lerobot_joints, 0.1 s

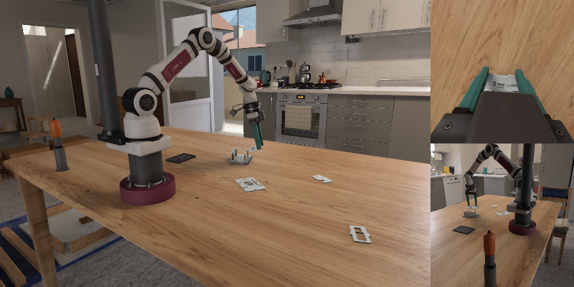R joints 9 47 85 -28 50 56, 479 -120 72, 7 -19 -98, -93 -38 0, 50. Camera -507 -701 372, 74 62 -25, 63 -77 -3
{"j1.pos": 9.1, "j2.pos": 46.7, "j3.pos": 85.1, "j4.pos": -28.1, "j5.pos": 50.4, "j6.pos": 56.2, "grip.pos": 62}

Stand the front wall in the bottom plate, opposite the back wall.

{"j1.pos": 9.0, "j2.pos": 47.3, "j3.pos": 85.1, "j4.pos": -28.1, "j5.pos": 49.7, "j6.pos": 56.7, "grip.pos": 58}
